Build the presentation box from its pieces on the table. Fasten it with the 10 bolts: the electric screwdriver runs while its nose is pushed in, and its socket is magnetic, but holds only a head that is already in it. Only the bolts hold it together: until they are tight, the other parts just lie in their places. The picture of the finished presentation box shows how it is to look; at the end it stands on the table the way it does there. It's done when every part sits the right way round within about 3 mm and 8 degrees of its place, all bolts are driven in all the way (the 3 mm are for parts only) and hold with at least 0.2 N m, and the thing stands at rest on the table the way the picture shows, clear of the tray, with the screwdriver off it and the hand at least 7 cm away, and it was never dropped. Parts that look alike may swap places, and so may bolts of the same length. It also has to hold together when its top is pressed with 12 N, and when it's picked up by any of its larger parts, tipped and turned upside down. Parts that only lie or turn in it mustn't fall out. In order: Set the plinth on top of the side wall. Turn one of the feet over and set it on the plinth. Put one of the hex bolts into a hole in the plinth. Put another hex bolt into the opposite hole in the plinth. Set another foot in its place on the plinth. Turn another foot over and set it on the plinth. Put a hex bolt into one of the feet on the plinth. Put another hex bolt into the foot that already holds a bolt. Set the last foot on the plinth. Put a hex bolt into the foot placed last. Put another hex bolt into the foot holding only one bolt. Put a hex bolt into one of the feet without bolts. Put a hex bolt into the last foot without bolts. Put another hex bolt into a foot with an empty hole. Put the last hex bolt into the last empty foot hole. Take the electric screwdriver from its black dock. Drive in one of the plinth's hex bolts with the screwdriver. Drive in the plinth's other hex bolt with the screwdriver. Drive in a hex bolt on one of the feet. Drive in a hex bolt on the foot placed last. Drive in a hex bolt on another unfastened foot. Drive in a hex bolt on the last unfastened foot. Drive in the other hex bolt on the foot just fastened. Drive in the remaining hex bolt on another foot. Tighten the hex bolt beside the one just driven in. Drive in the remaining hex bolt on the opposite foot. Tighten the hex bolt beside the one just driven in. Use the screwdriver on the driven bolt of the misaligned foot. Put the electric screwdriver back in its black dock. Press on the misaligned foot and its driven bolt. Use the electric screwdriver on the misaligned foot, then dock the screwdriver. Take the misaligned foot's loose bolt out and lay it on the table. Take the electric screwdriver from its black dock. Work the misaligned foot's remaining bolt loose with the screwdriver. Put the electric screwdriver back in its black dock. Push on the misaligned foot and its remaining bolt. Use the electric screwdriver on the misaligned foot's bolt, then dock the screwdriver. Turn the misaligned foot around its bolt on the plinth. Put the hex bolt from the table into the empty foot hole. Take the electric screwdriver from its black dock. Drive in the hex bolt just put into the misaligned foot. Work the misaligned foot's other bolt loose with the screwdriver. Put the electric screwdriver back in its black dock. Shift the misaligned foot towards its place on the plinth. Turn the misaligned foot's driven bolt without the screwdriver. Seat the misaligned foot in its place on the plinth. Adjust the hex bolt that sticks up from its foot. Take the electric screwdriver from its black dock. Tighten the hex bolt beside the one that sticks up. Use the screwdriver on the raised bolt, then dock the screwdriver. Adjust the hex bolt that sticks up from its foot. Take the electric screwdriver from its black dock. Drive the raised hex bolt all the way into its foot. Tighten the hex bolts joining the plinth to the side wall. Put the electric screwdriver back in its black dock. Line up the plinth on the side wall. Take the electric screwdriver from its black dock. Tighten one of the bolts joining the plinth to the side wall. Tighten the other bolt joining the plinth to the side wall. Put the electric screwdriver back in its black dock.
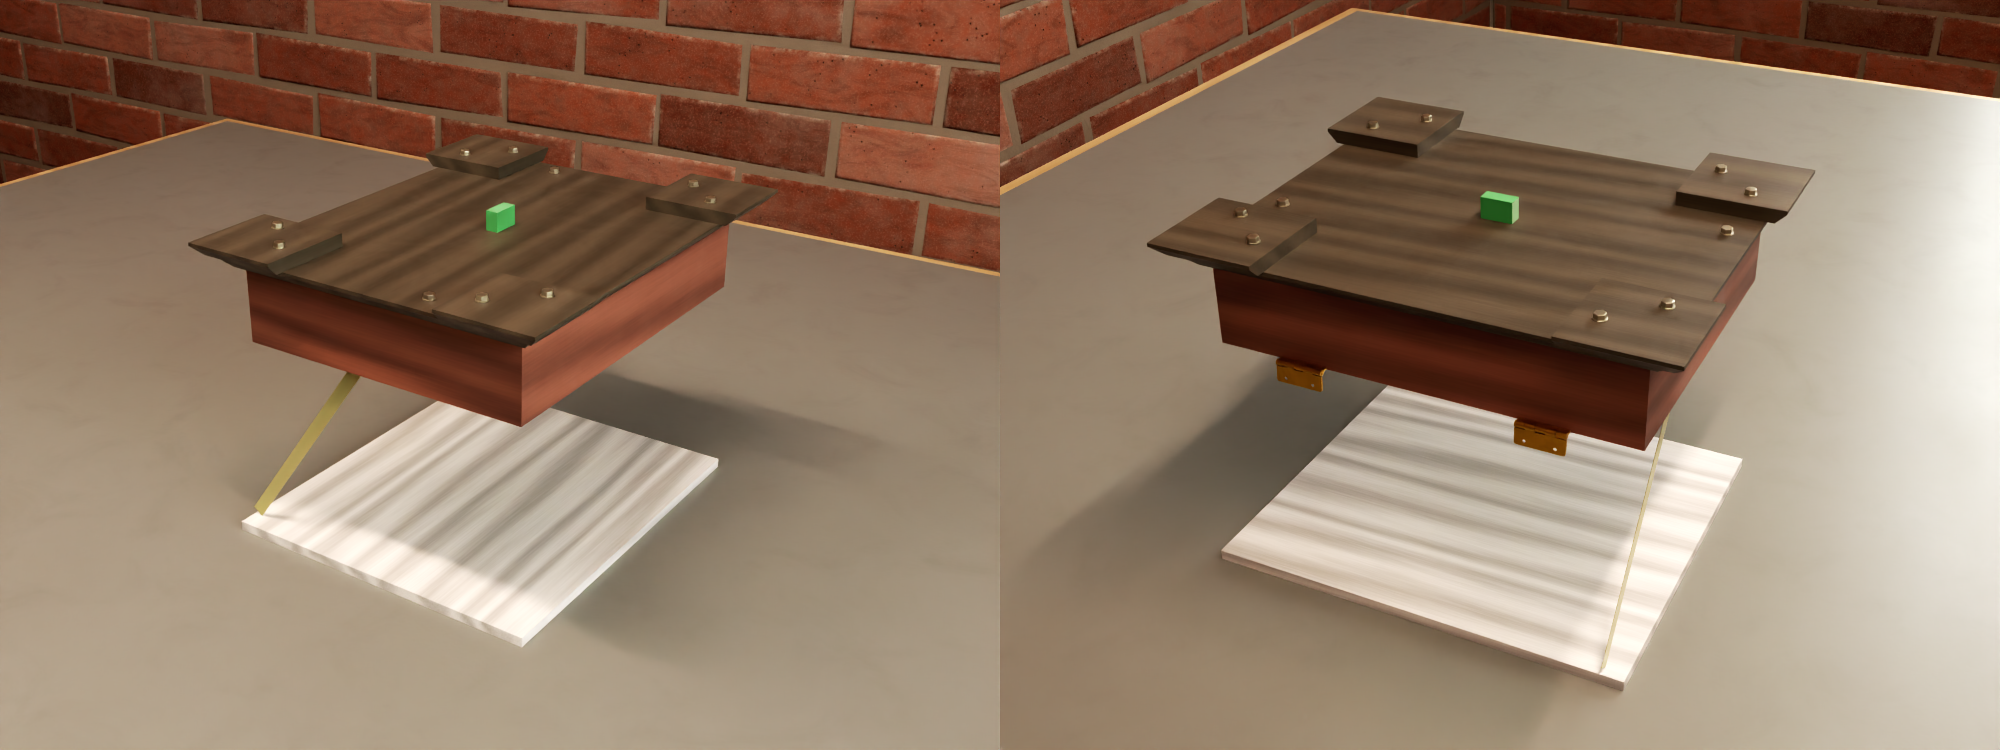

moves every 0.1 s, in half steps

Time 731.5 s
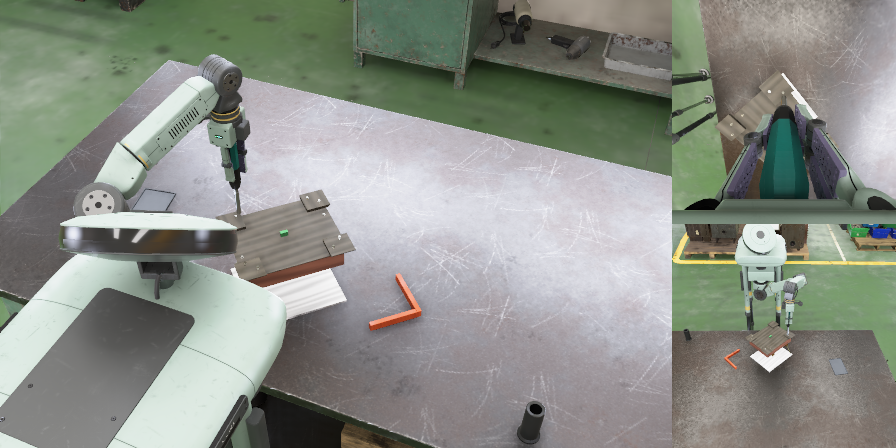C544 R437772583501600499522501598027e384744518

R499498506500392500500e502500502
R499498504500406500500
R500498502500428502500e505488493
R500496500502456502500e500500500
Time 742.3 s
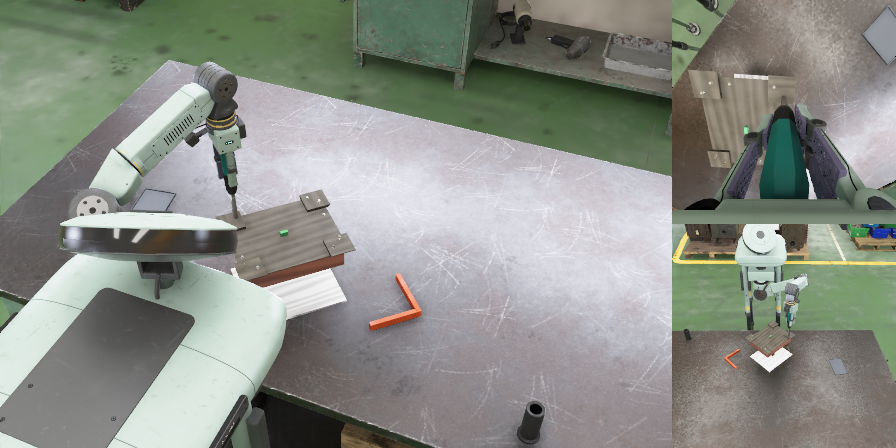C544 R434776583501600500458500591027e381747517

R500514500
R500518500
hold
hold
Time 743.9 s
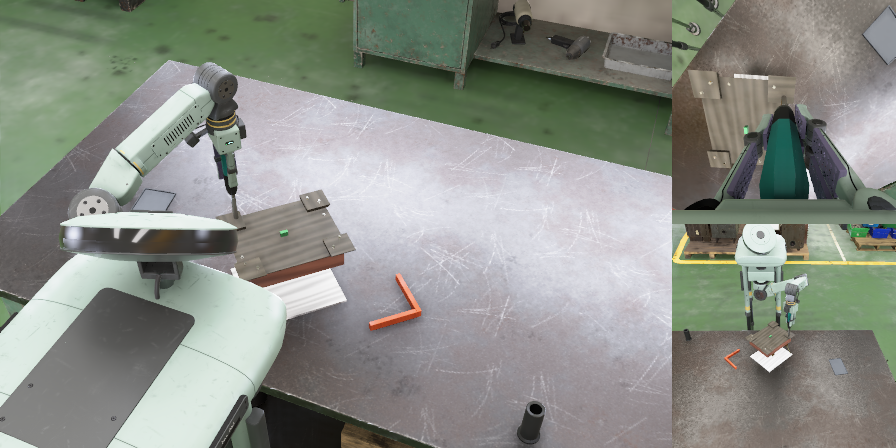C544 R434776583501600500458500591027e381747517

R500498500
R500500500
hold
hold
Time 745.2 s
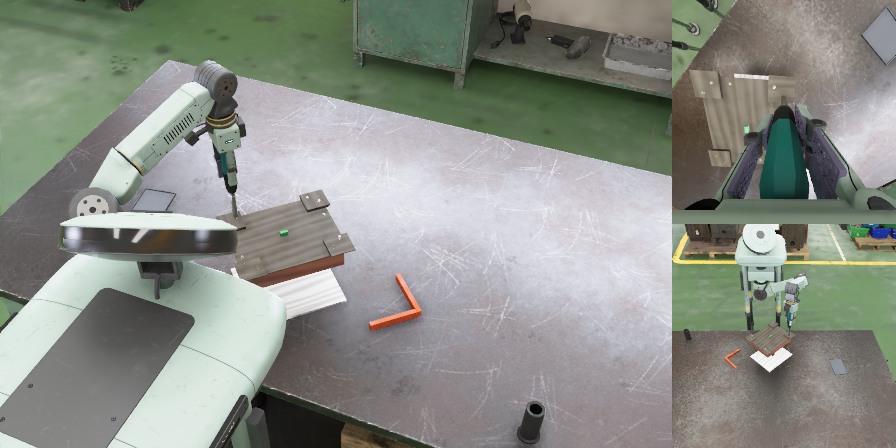C544 R434775583501600500458500591027e381747517

R500496500
hold
hold
R500498500
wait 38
R502494502
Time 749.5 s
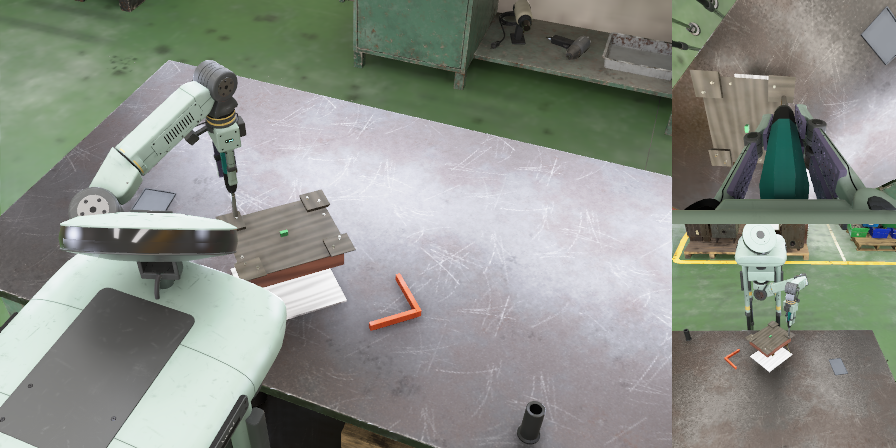C544 R434774583501600500458500591027e381746517

R509488503500502500500
R528484509
R548486518500504500500
R570492529
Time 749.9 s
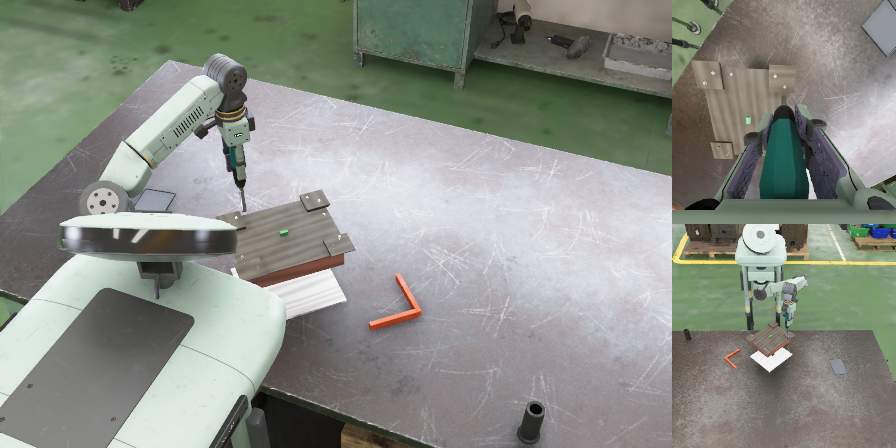C544 R441772585501600500460501592027e386745520

R585496534500504502500
R594496537500504502500
R596498536
R596498536502504498500e581506547
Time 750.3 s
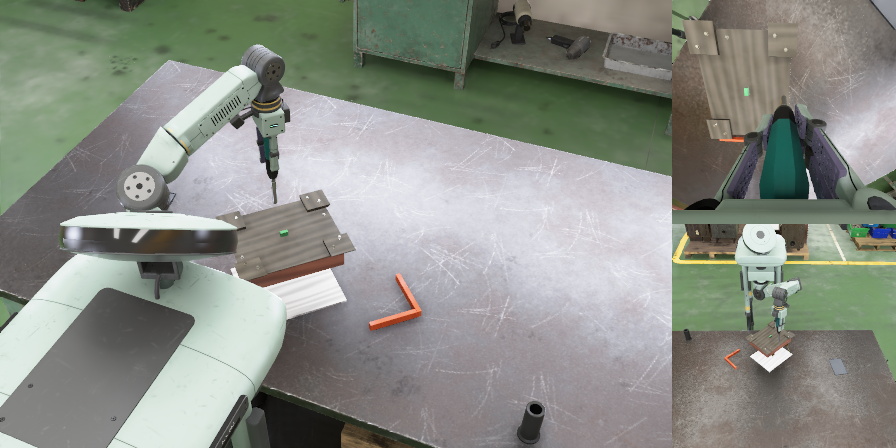C544 R460772593500600499462501592027e401743530

R591498535502504500500
R583498532502504500500
R570498529502504500500
R546496520502504500500
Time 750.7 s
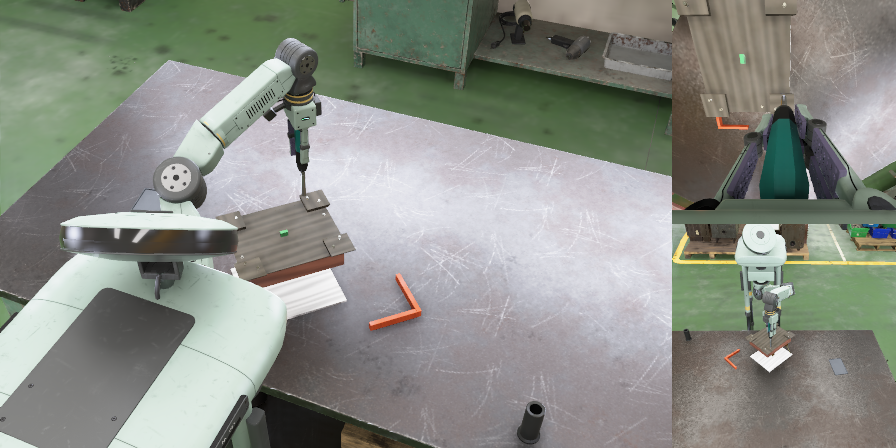C544 R475772598500600499464501593027e418745537

R529496513
R513498506
R504498501500500500500
hold
hold
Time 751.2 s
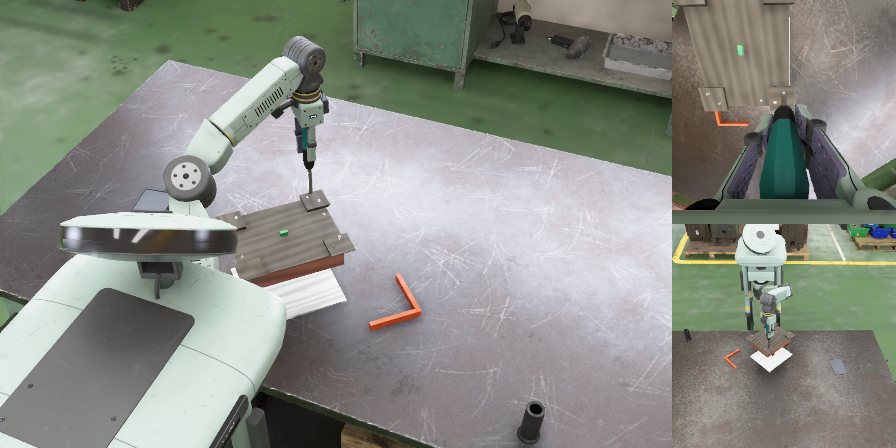C544 R479771600500600500465500594027e423745538

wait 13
R498500498
hold
R496502499
R495504497
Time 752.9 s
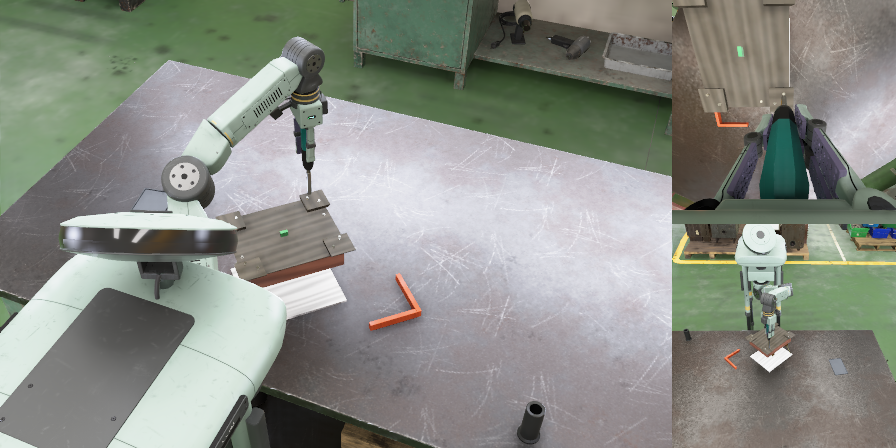C544 R478772600500600500465500594027e422745538

R493506497
R493506497502500498500
R493504497
R493504497
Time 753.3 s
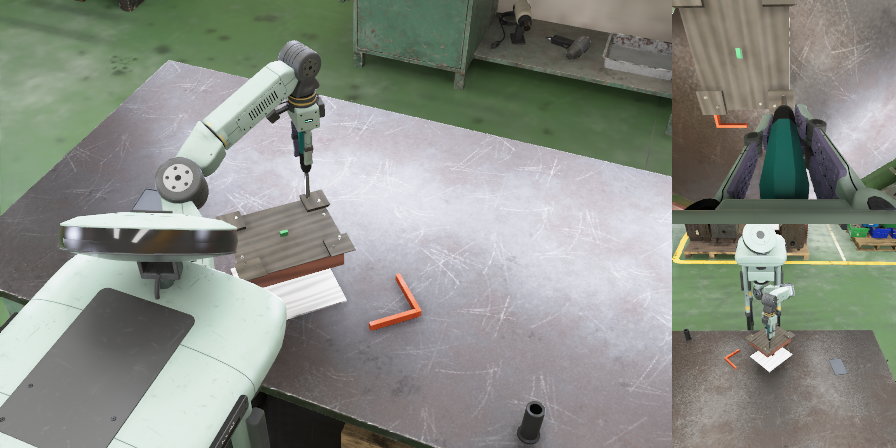C544 R477773599501600500465500594027e419745538

R497504496
R498506498
R500504500
R500504500
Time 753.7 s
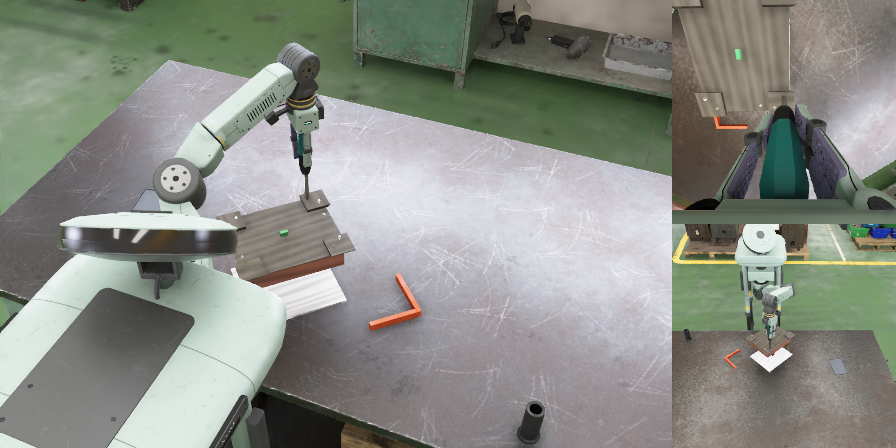C544 R476775599501600500465500594027e418746538

R500504500
R500506500
R500508500
hold
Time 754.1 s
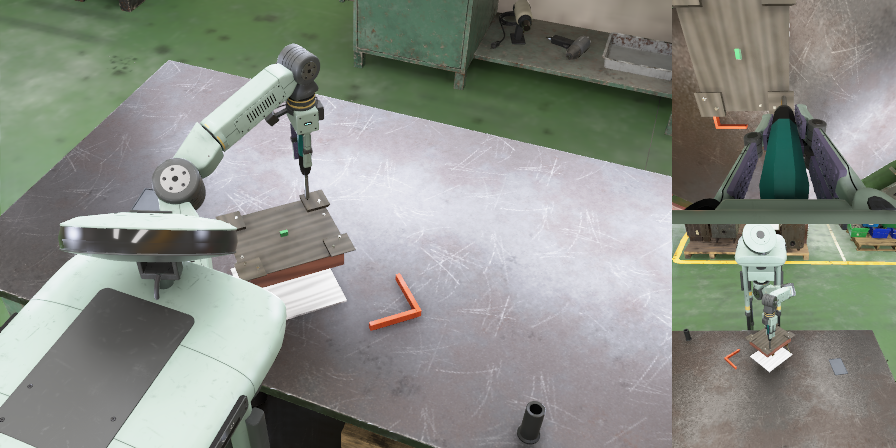C544 R476775599501600501465500594027e417746538

R500508500
hold
R500508500
R500508500
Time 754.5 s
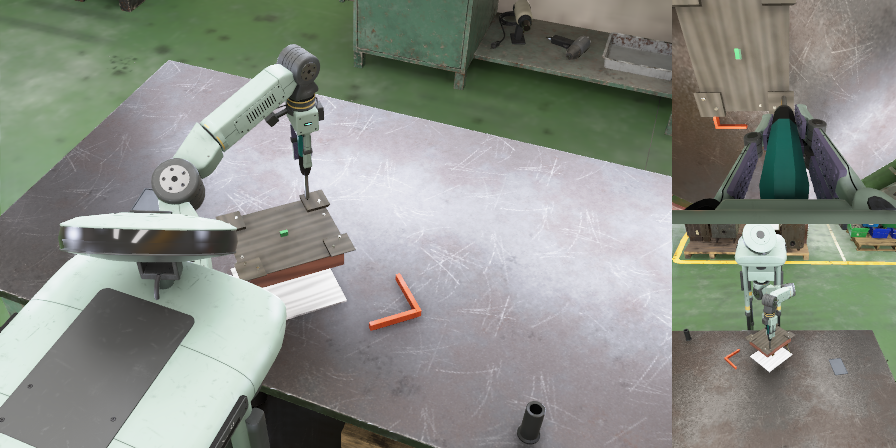C544 R476775599501600501465500594027e417746538

hold
hold
hold
hold
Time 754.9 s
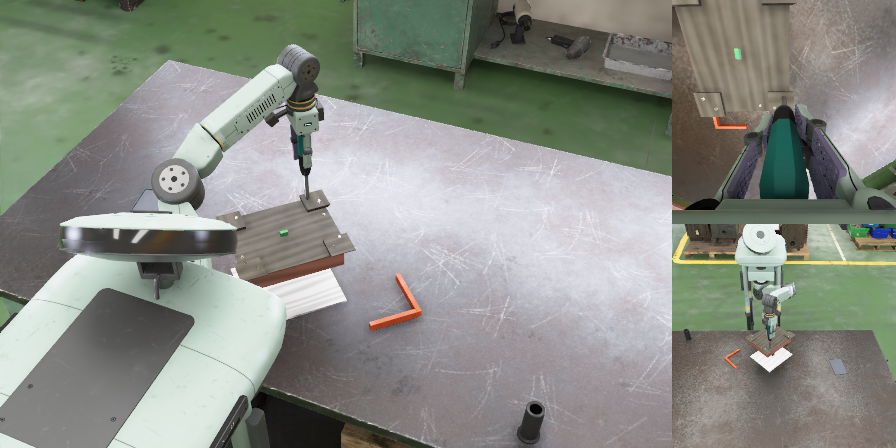C544 R476775599501600501465499594027e417746538

hold
R500508502
hold
hold
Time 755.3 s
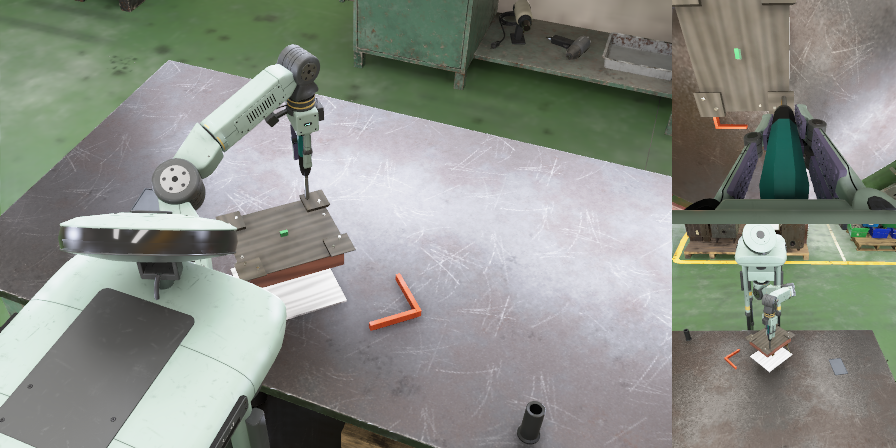C544 R476776599501600501465500594027e417746538

R500508500
hold
hold
hold
